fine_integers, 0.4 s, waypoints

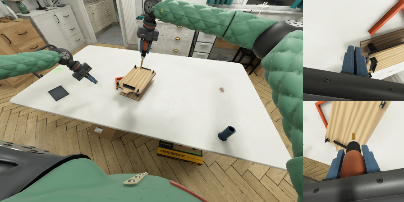R 770 227 299, -8 23 -97, 41 -88 -24, 34. L 611 537 124, 16 -47 -87, 80 -45 39, 2. Camera 137 25 608, 63 15 -76, 24 -97 0
77022,22660,29941,-28276,-6251,483,3399,61087,53658,12419,23160,12427,-1168,184

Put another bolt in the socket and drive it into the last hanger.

72107,24313,32196,-24610,-12156,-618,0,62821,45146,14666,18890,16462,-3234,14
